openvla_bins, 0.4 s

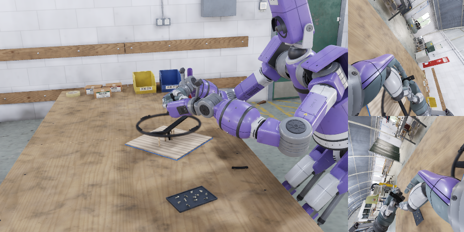R 1 -56 1365, 17 25 -95, -88 47 -3, 17, tips 15 24 125, 15 69 126, 6 43 74, -10 40 66. L -3 -64 1338, -14 -31 94, 90 -43 -1, 0, tips 18 -34 107, 19 -55 108, 7 -44 67, -10 -41 59. Base. Camera 646, -4 -95 -32

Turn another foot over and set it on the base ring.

130 132 115 121 128 121 45 128 128 128 128 128 128 128 128 128 128 128 128 128 128 128 128 128 128 0 128 128 128 128 128 128 128 128 128 128 128 128 128 128 128
